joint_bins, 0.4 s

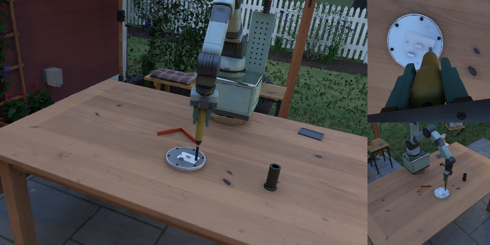R joints -3 43 3 93 -5 52 -11, 498 4 195, -14 -6 -99, -35 94 -1, 35. Camera 1514 310 696, -84 -31 -44, -38 92 8

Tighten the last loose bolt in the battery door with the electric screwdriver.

127 128 126 127 133 129 138 1
